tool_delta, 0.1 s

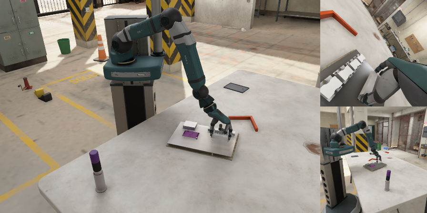R 261 762 1088, -7 99 -14, 92 1 -39, 46, tips 15 6 125, 15 89 126, 6 45 63. Base. Camera 815, -2 48 88, 100 4 0

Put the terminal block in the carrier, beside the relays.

R500500502500500500485t500507500i500494500m500500500 B500500500
